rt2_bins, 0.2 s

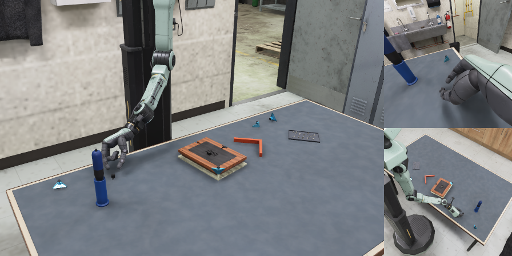R 397 -441 41, 62 -36 -70, -49 -87 1, 13, tips 20 34 148, 20 79 150, 8 52 90, -13 48 79. Base. Camera 1615 -898 836, -74 51 -44, 56 83 1

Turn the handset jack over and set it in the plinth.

0 133 124 123 128 128 139 226 128 128 128 128 128 128 128 128 128 128 128 128 128 128 128
